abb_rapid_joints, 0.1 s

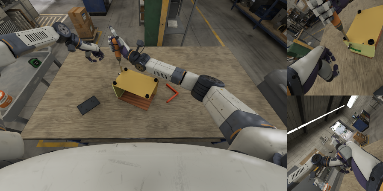R joints 62 9 -76 72 57 14 92, 626 203 412, -13 98 15, 98 11 16, 0, tips 67 95 79, 22 41 77, 5 36 72, -11 33 69, -29 43 75. L joints 96 46 -113 64 134 -52 -59, 663 293 268, 0 0 -100, -50 86 0, 5, tips 17 -33 107, 18 -61 107, 6 -44 74, -10 -41 66, -22 -39 60. Torso joints 781. Base. Head 0 58. Camera 119 0 718, 53 0 -85, 0 -100 0
T_ROB_R: MoveAbsJ [62.2,9.5,-76.4,71.6,56.7,13.6,92.2], vmax, fine, tool0;
T_ROB_R: g_MoveTo 0.0;
T_ROB_R: Set_thumb [66.7,94.6,79.1];
T_ROB_R: Set_index [21.8,40.6,77.0];
T_ROB_R: Set_middle [5.2,35.7,72.3];
T_ROB_R: Set_ring [-10.9,32.6,69.3];
T_ROB_R: Set_little [-28.5,43.3,74.5];
T_ROB_L: MoveAbsJ [96.1,45.8,-113.0,64.0,134.4,-51.7,-59.0], vmax, fine, tool0;
T_ROB_L: g_MoveTo 5.0;
T_ROB_L: Set_thumb [17.2,-32.5,106.5];
T_ROB_L: Set_index [18.0,-61.2,107.5];
T_ROB_L: Set_middle [6.3,-43.8,74.1];
T_ROB_L: Set_ring [-10.0,-40.5,65.8];
T_ROB_L: Set_little [-21.5,-39.3,59.9];
Set_torso [780.7];
Set_base [0.0,0.0,0.0];
Set_head [-0.1,57.9];

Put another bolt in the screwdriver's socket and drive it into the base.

T_ROB_R: MoveAbsJ [61.8,9.7,-76.0,72.3,56.7,13.3,91.7], vmax, fine, tool0;
T_ROB_R: Set_thumb [63.5,96.1,79.7];
T_ROB_R: Set_index [22.3,40.8,72.5];
T_ROB_R: Set_middle [5.2,37.6,66.3];
T_ROB_R: Set_ring [-11.0,34.8,63.7];
T_ROB_R: Set_little [-28.6,43.1,72.2];
T_ROB_L: MoveAbsJ [96.1,45.9,-113.0,64.1,134.4,-51.7,-58.9], vmax, fine, tool0;
T_ROB_L: g_MoveTo 4.9;
T_ROB_L: Set_thumb [17.2,-32.6,106.6];
T_ROB_L: Set_index [18.0,-60.9,107.4];
T_ROB_L: Set_middle [6.2,-44.0,74.4];
T_ROB_L: Set_ring [-10.0,-40.5,65.9];
T_ROB_L: Set_little [-21.4,-39.3,60.0];
